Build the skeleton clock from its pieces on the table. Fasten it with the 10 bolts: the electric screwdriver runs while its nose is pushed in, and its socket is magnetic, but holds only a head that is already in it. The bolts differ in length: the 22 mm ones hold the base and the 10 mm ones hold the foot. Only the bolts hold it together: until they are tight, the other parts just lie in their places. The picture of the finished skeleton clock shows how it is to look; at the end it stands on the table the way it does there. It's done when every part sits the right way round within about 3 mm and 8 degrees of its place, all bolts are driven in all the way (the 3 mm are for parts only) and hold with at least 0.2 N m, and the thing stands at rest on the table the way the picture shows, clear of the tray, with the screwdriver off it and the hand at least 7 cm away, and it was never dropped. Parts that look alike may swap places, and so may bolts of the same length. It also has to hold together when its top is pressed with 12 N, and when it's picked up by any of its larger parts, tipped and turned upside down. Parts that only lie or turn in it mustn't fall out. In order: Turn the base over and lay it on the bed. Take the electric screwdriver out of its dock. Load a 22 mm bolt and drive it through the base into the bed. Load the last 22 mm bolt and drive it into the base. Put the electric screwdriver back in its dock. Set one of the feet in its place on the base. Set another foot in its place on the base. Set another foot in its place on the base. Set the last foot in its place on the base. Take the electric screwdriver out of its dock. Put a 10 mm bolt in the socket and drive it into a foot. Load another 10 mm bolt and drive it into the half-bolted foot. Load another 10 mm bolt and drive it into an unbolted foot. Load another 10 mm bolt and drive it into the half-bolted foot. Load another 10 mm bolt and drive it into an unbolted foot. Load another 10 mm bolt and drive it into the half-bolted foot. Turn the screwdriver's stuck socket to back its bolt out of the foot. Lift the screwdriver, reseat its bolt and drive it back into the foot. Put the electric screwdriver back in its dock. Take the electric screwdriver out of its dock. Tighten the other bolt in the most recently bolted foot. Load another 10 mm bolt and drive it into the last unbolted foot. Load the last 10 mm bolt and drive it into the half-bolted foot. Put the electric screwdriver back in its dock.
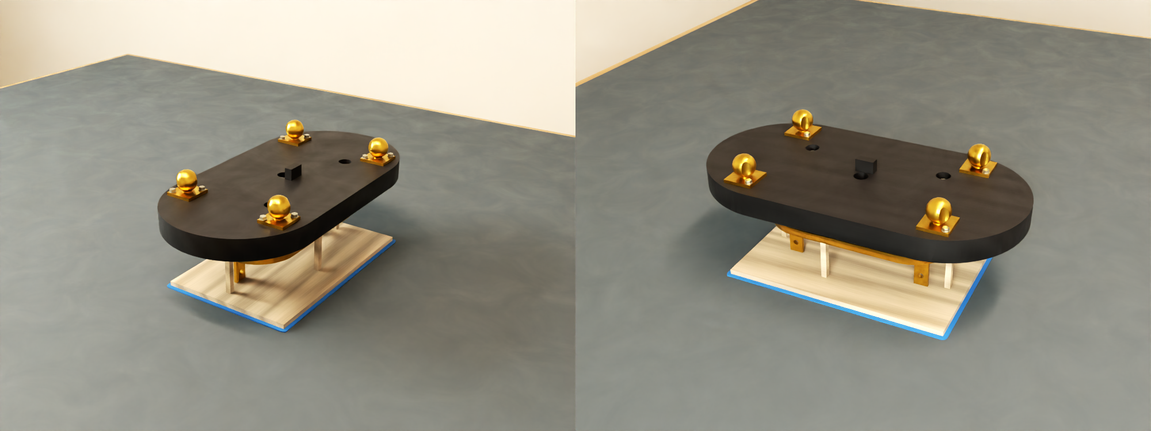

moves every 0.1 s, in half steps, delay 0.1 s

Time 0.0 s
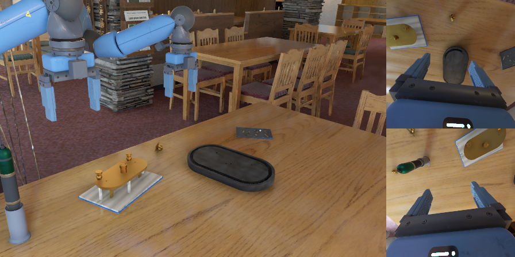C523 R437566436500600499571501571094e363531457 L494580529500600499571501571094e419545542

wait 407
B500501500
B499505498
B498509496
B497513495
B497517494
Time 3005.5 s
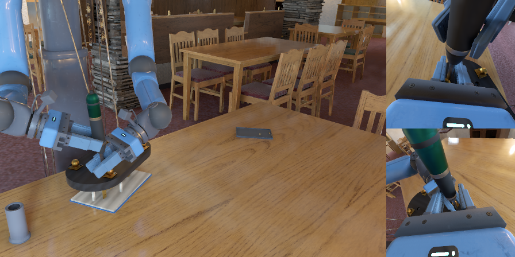C523 R447588449590537524520516403037e369572510 L440608446431543442434496575024e459568557

L497500507505532503500
L495500507503530504500
L495500507503530504500
L497500507503522504500
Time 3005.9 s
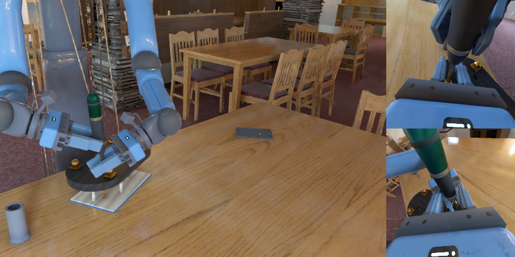C523 R447588449590537525520516403037e369572510 L439608448418542460453492588024e464562545

hold
L500500500500502500500
L500500500500500500476
hold
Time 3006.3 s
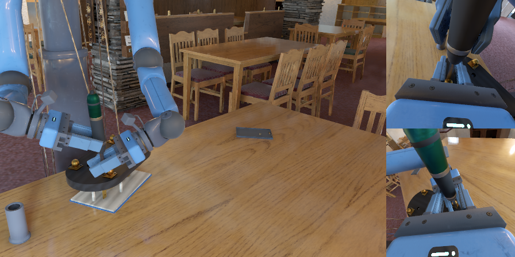C523 R447589449590537525520516403037e369572510 L439607448415541466460492591024e466558540

hold
hold
L500500498
hold
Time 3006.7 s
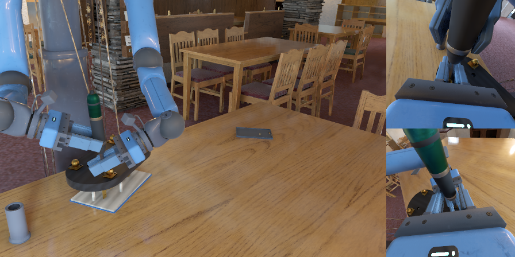C523 R447589449590537525520516403037e369572510 L439608449415541466460491591014e466558540

hold
hold
hold
hold
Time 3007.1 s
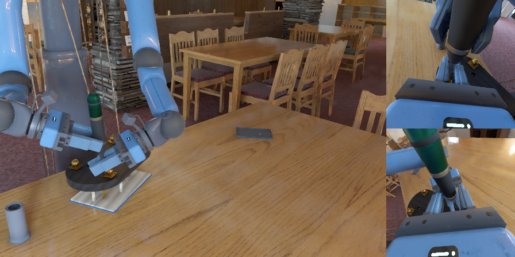C523 R447589449590537525520516403037e369572510 L439608449415541466460491591014e466558540

hold
hold
hold
hold
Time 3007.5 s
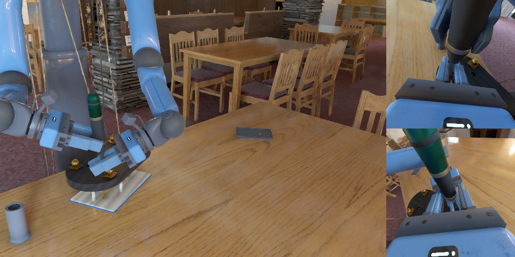C523 R447589449590537524520516403037e369572510 L439608449415541467460491591014e466558540

R499500496
R501502494504500501500 L497500494498492500500
L499500492498486498500
R500502498 L499500492498484498500
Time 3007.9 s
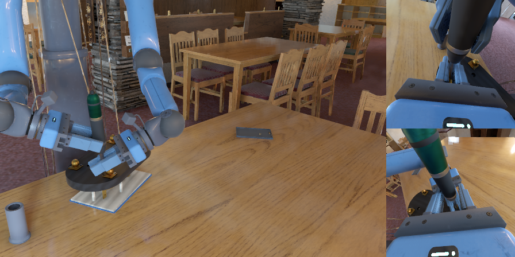C523 R447589449589537525520517404038e369572509 L440607448417541463456491589014e466559541

R500502500498502500500 L497500492498484498500
R500500500496502499500 L499500492498484498500
L499500494500484498500
R502500498500500500500 L499500492500484500500
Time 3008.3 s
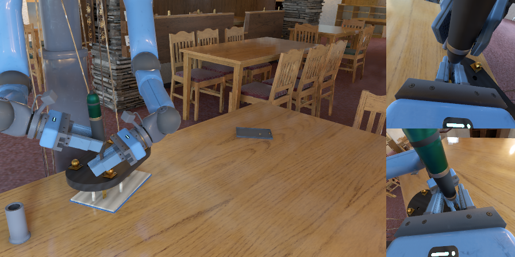C523 R447589449590537524520515403037e368572510 L440608448422543454446493584014e463563548

R501500496504500501500 L499500492498484500500
R501502494506500501500 L501500492498484498500
R499502492504500501500 L501500492498484498500
R499500494 L501500492498484498500
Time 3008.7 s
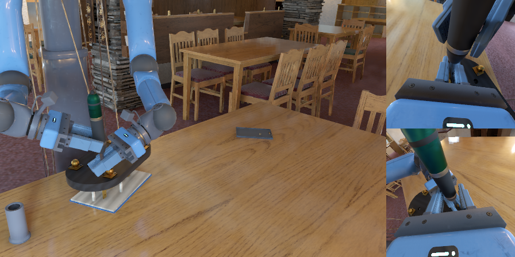C523 R447589449589537526520518404037e369572509 L441608447429543445436493577014e461566553

R500500498498502500500 L501500492498484498500
R502500500496502499500 L501500494498484498500
L501500494498484498500
R502502498500500500500 L501500492498484498500
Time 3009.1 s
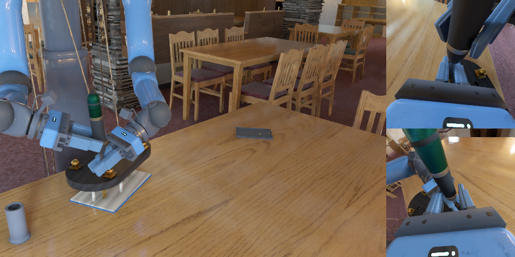C523 R447589449589537525520516403037e369572510 L441607446436544436427494569014e459568559

R501502494504500501500 L501500492498484498500
R501502492506500501500 L501502492498484498500
L501502492498484498500
L501502492498482498500
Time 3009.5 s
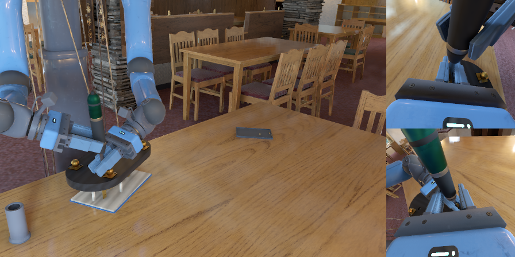C523 R447589449589537526521519404037e369572508 L442608446445545430420495559014e457570563

R499500496498502500500 L503502493497484496500
L503502491497484496500
L503502491498484498500
R501500496 L503502491498484498500
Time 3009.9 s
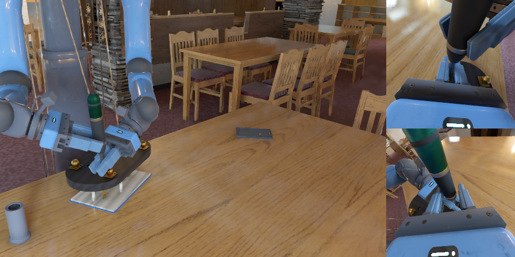C523 R447589449589537526520518404037e369572509 L443608445455545423413496549014e455571567

R501500496502500500500 L503500491498486498500
L503500491498492498500
R501500494
hold
